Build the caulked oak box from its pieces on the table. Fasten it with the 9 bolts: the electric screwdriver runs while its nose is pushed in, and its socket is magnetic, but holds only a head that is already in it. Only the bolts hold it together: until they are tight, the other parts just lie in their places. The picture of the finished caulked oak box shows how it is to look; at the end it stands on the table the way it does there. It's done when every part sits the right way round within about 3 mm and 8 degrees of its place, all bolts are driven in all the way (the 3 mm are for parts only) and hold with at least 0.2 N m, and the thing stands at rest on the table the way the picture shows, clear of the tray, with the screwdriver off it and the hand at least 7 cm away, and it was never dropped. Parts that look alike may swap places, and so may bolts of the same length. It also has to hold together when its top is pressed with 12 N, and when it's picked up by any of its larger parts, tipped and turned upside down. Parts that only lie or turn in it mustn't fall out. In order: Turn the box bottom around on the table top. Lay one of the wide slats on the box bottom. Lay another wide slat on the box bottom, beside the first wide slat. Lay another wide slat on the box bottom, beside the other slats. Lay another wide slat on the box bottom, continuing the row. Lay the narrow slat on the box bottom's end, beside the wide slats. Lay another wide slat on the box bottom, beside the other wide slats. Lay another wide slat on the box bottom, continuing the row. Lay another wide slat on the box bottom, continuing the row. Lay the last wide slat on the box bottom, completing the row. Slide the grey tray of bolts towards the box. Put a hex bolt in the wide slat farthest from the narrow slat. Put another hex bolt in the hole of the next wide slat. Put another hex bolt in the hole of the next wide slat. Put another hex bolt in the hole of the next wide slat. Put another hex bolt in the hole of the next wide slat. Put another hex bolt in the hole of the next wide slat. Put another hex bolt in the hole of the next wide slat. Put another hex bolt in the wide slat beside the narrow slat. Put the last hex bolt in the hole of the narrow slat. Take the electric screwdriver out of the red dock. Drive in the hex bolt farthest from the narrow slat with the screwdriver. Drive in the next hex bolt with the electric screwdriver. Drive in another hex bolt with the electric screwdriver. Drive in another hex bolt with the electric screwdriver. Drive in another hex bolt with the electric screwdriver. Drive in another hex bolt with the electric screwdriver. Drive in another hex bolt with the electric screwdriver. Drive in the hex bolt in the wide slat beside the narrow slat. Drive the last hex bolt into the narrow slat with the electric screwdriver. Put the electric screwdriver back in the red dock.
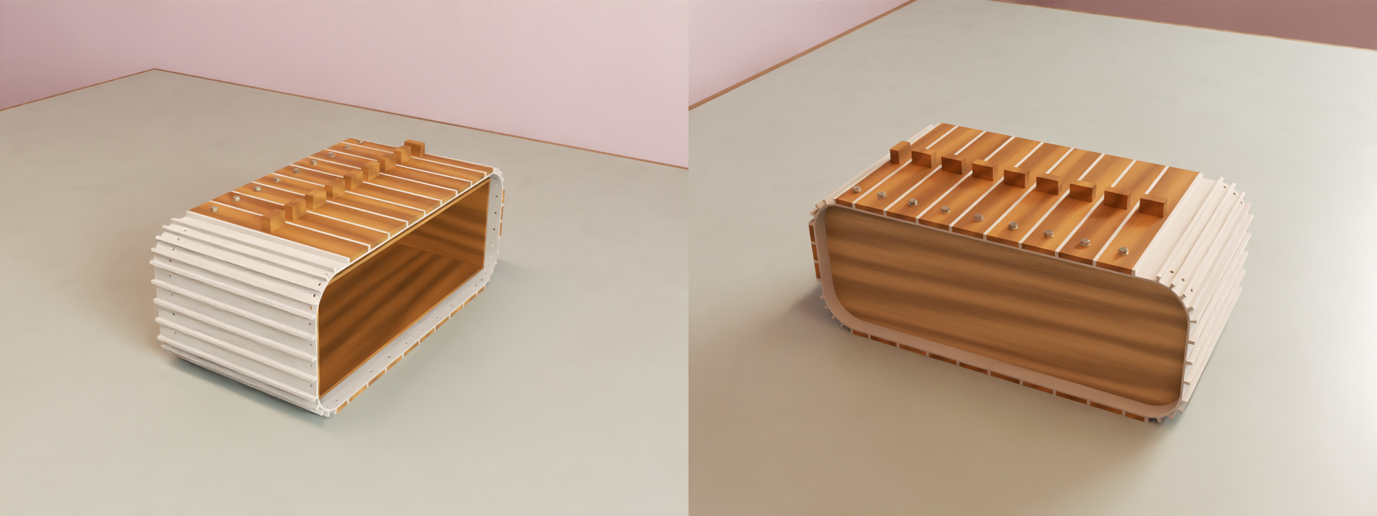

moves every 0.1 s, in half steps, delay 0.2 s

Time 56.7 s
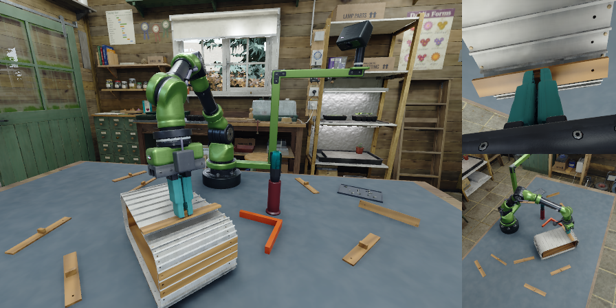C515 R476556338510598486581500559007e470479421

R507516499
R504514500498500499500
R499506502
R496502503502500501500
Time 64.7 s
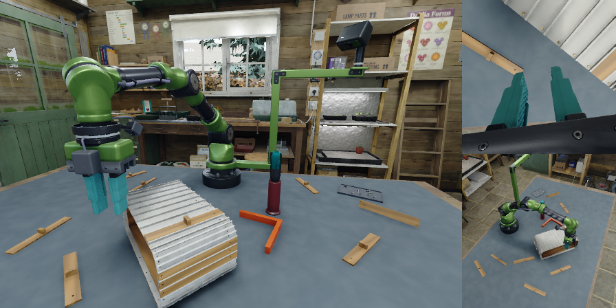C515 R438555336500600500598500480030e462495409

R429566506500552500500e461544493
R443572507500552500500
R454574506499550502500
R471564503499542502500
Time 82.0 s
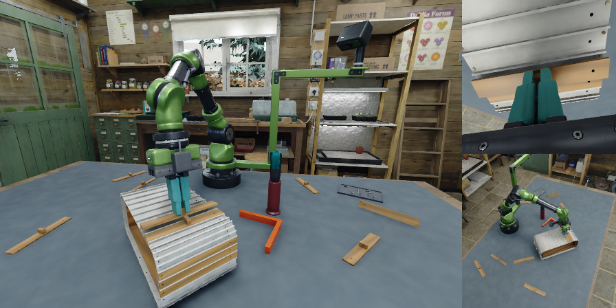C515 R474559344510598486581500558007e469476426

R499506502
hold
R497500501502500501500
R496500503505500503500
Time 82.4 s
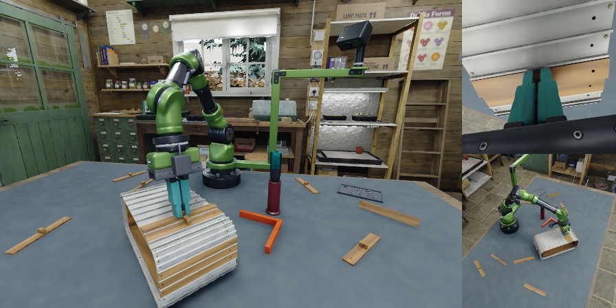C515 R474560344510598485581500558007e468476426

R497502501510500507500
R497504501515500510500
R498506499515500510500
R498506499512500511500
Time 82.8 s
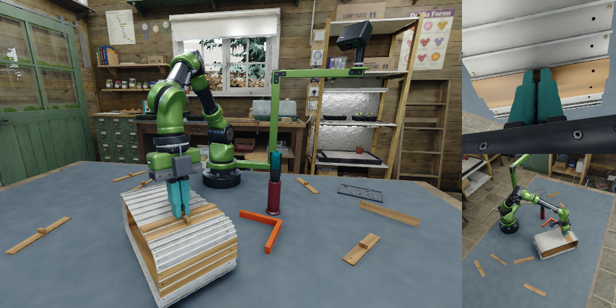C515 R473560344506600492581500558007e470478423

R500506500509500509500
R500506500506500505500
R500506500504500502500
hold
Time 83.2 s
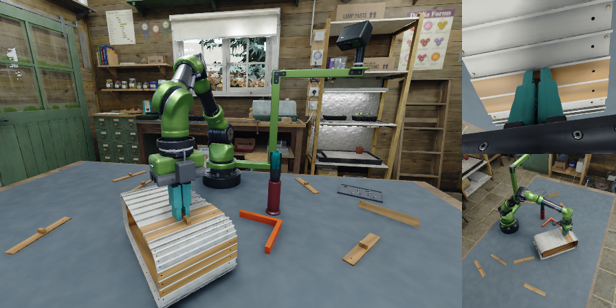C515 R473561344500600500581500558007e472480419

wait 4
R501506498500500500515
hold
hold
R500506500
hold
hold
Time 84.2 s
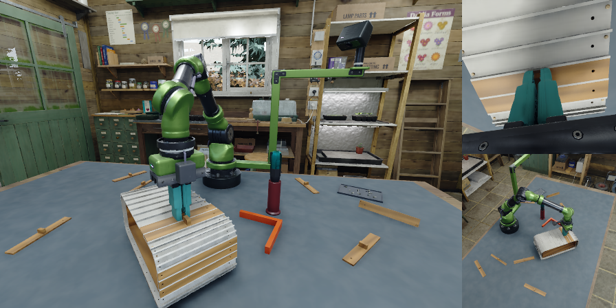C515 R473561344499600500581501558018e472481418

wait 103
R504502502
R504496502
R503488504
R496476507500506500500
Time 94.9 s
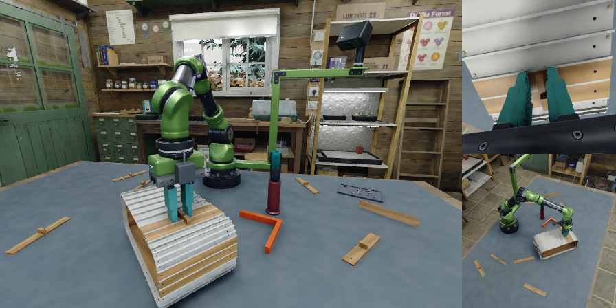C515 R473561344500600500581500558022e472481418

R490468515500514500500
R478466534500526500500
R466468552500534500508
R455474567500540500500
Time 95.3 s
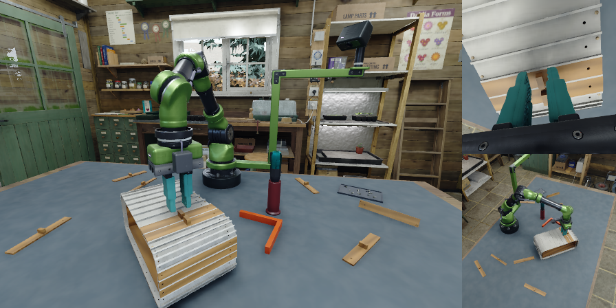C515 R471555348500600500587500549022e473477423

R446480576500542500500
R438482576501540498500
R434482576501540498500
R430488579502540501500
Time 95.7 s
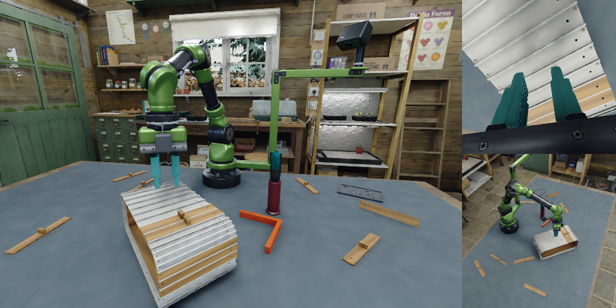C515 R459550364500600500598500520030e474469437

R428496580502540501500
R427506577500542500500
R429514574500544500500
R430522570500544500500
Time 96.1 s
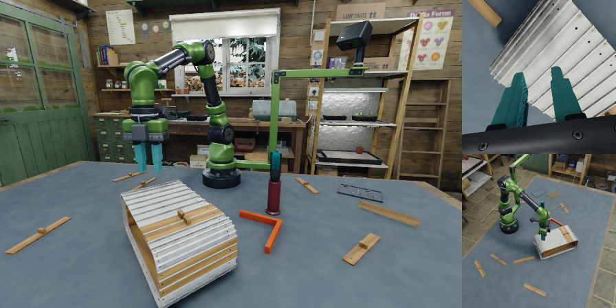C515 R443549382500600500599500488030e475464448

R431530568502546501500
R433540565502550501500
R436550559500554500500
R445562550500554500500
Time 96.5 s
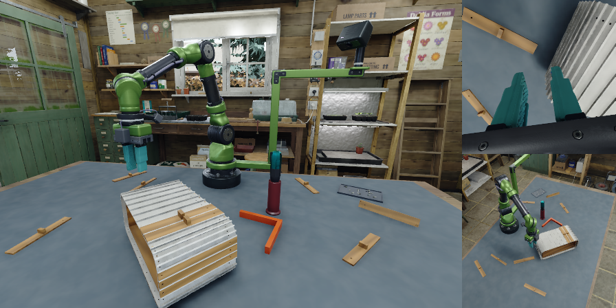C515 R428555397500600500588500453030e473464451

R456574543500552500500
R468578531500548500500
R480578521500540500500
R488566514500528500500
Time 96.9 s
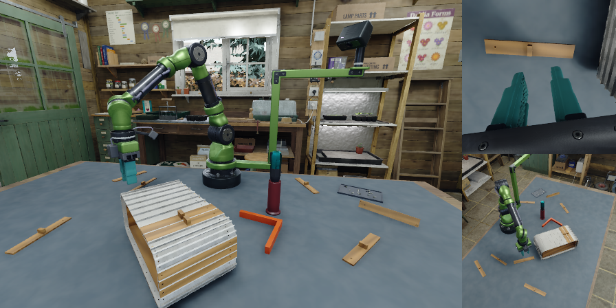C515 R417571406500600500563500422030e465467447

R492548507499518502500
R496530503501510503500
R499516502
R500506500500500500500
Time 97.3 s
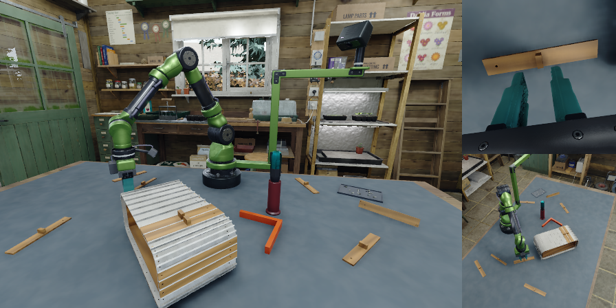C515 R416582409500600500549500413030e460471443

hold
hold
hold
hold
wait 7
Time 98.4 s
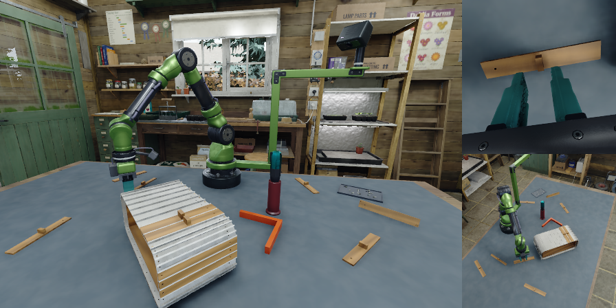C515 R416583409500600500549500413030e460471442

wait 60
R502504501
R505508503
R508518502
R510524503e487506498
R510526503
R506524501
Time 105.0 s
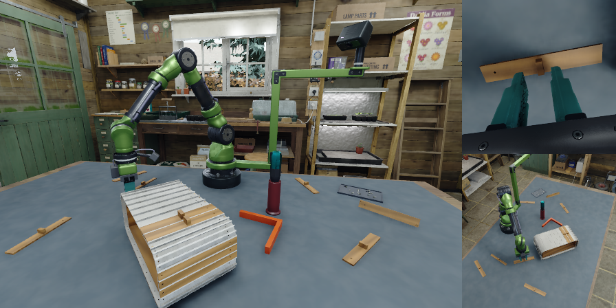C515 R417586409500600500549500413030e458472442

R503518499
R500510500
R500504500
hold
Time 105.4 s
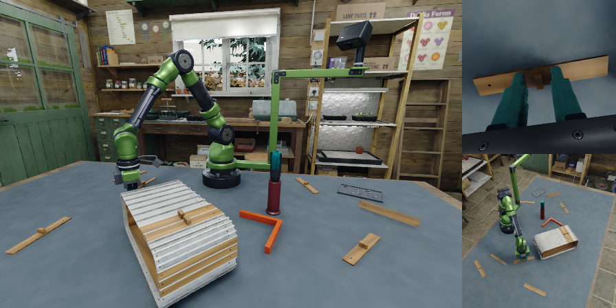C515 R418591409500600500549500413030e457473441

hold
R500500500500498500470
hold
hold
hold
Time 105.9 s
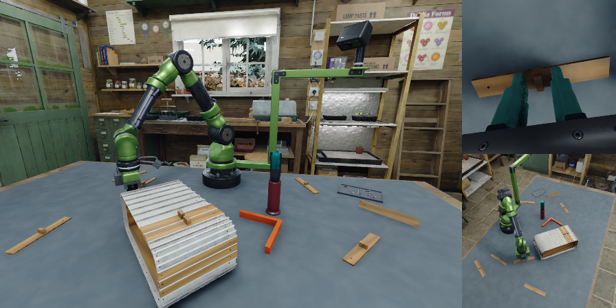C515 R418591409500600500550500413028e456473441

hold
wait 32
R500498500
R502492501
R502482501
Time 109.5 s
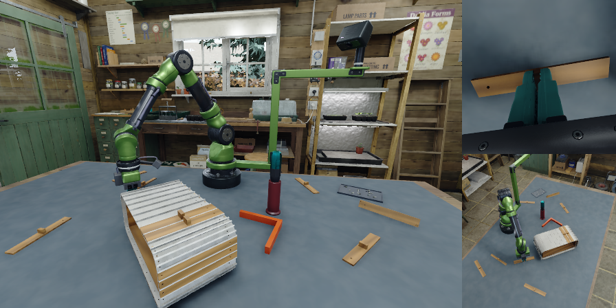C515 R418591409500600500550500413007e457473441

R500466500
R500448500500502500500
R502432501500504500500
R505420498501508498500
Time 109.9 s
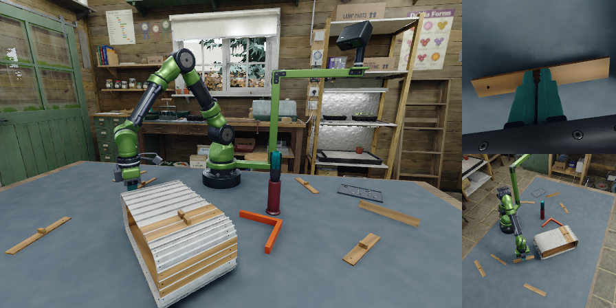C515 R418585409500600500550500413007e461470444

R509410496501516498500
R512406495501526498500
R518404491502536496500
R526408484502542496500
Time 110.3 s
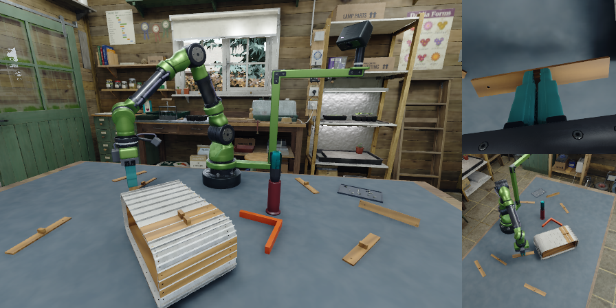C515 R420566409500600500541500409007e471465451

R535422475502548496500
R545440465500554496500
R554460451498556495500
R560476441499556493500
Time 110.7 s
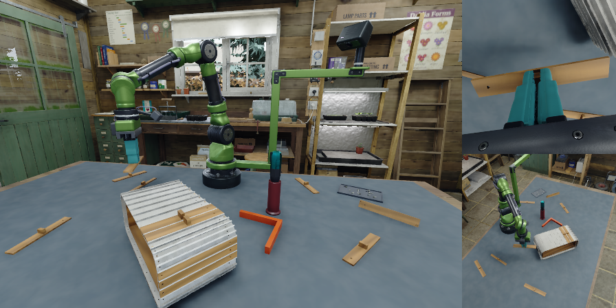C515 R426547404503600500508500400007e478462455

R562490435499554493500
R562500431498550495500
R563510425497544496500
R562516417497540496500
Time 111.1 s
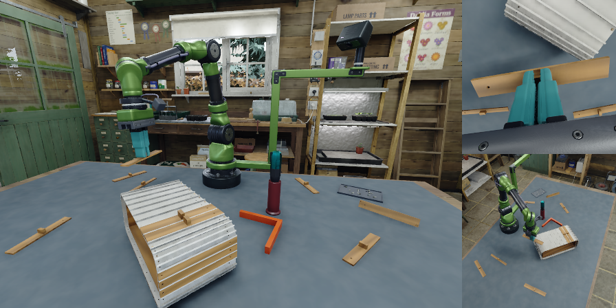C515 R440543391507600498466500406007e479463452

R561520416496538494500
R556522421496534495500
R553526426496530495500
R552528430494528495500
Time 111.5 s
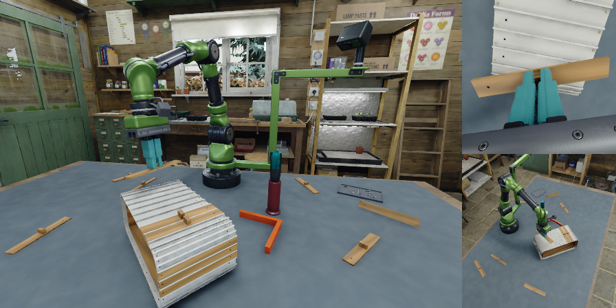C515 R453546373509599494440501420007e479465443

R551530432493526496500
R546528436493524496500
R538524448494518495500
R526522462496512495500
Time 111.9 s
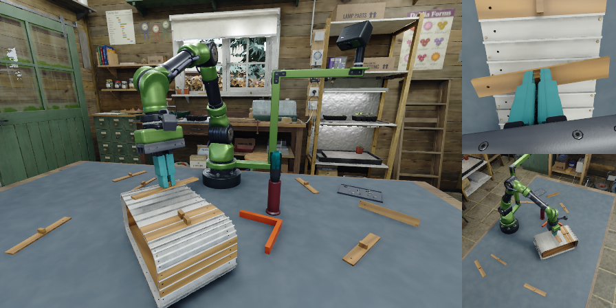C515 R465553358510599488424500435007e479469433

R515516476495508497500e493508487
R504512488
hold
hold
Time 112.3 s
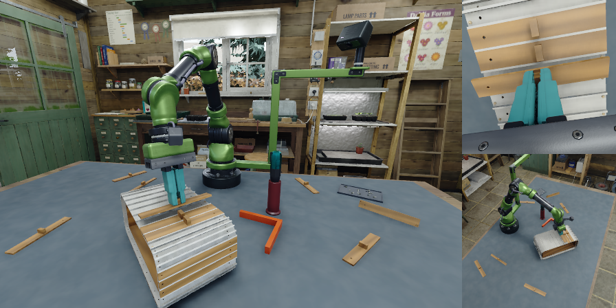C515 R470557350512598484419500441007e478471430

R500500500
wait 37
R498502499
R496504498
R495506497
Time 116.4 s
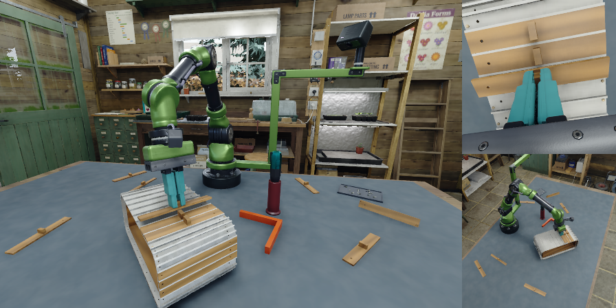C515 R470558350512598484419500441007e478471429

R495510497
R495510497502502501500
R496506500
R498502504502500501500
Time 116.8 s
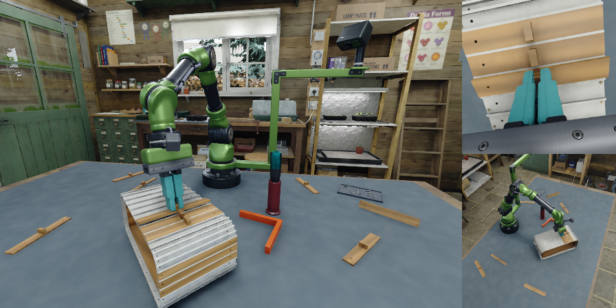C515 R469560349512598484419500442007e478472428

R498500504503500504500
R499502502508500506500
R500504500513500509500
R500506500515500510500
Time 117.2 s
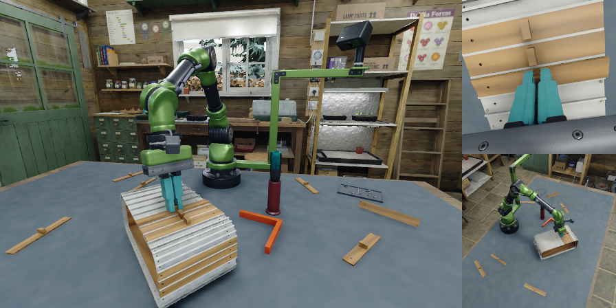C515 R469560350509599487419500442007e478473427

R500506500514500512500
R501508498511500510500
R501510498506500505500
R501510498504500502500
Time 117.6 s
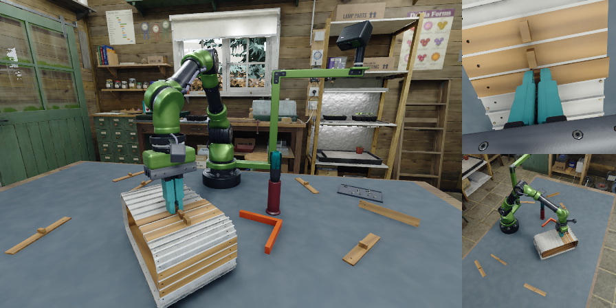C515 R469560349501600498419500442007e481475422

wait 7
R499510497
hold
hold
hold
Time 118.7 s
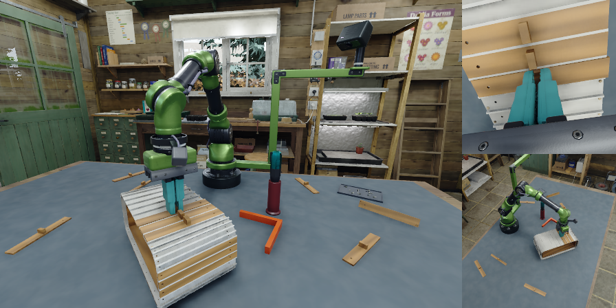C515 R469560349500600500419500442007e481476421

R501508498
hold
R502508501
hold
R501508498
hold
R499506497
hold
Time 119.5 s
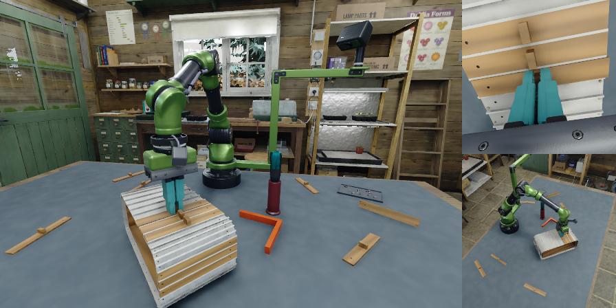C515 R469560349500600500419500442007e481476421

R501506498
hold
hold
hold
R499506497
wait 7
R499504497
R499500497498500499500
R499496497496500498500
R501490498491500495500
R501488498488500492500
R500490500486500488500
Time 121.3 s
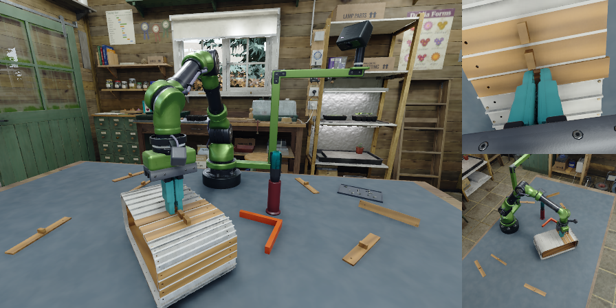C515 R469560349501600498419500442007e481475423

R502494501484500487500
R500496500487500491500
R500496500492500494500
R500496500496500495500
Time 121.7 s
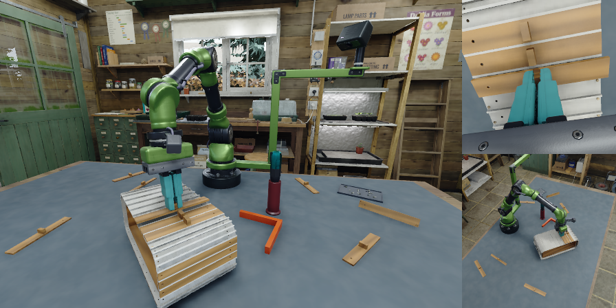C515 R469558349509599487419500442007e479472428

hold
hold
hold
hold
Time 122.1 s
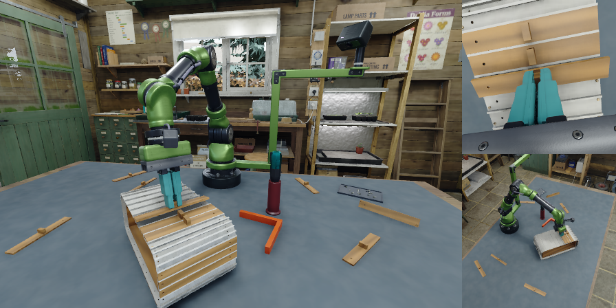C515 R469557349512598484419500442007e478472428

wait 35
R500502500
R503504499
R504508500
R504510502
R501510503
R499508502
